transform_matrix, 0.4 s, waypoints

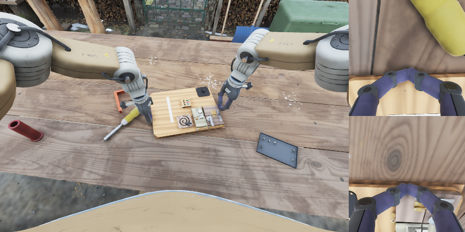R 498 -213 34, -2 12 -99, -99 -16 0, 0, tips 0 -5 145, 0 4 146. L 444 106 17, 1 -11 -99, 99 17 -1, 0, tips 0 5 143, 0 -1 141. Base. Head 0 57. Camera 94 0 581, 54 0 -84, 0 -100 0
right matrix: 0.163 -0.986 -0.023 0.498 -0.979 -0.164 0.123 -0.213 -0.125 0.002 -0.992 0.034; gripper: 0.000; thumb: 0.000 -0.005 0.145; index: 0.000 0.004 0.146
left matrix: -0.170 0.985 0.014 0.444 0.979 0.171 -0.115 0.106 -0.115 -0.006 -0.993 0.017; gripper: 0.000; thumb: 0.000 0.005 0.143; index: 0.000 -0.001 0.141
base: 0.000 0.000 0.000
head: -0.001 0.994

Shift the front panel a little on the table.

right matrix: 0.174 -0.984 -0.023 0.496 -0.976 -0.176 0.130 -0.203 -0.132 0.000 -0.991 0.033; thumb: 0.000 0.021 0.128; index: 0.000 -0.037 0.114
left matrix: -0.163 0.986 0.017 0.446 0.978 0.164 -0.130 0.096 -0.131 -0.005 -0.991 0.017; thumb: 0.000 -0.017 0.129; index: 0.000 0.029 0.119
base: 0.000 0.000 0.001
head: -0.012 0.993
